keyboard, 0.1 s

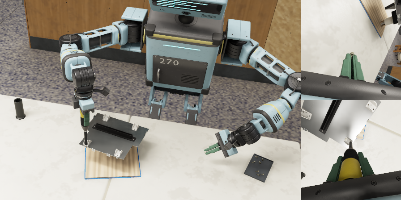R -190 1022 1190, 0 100 0, 43 0 -90, 35. L 341 1202 1229, -71 69 14, -39 -55 74, 3. Base. Camera 1291, 4 60 80, 100 -7 0

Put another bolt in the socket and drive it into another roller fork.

R> f1 x10 L> a20 r5 k3 e3 j4 x3
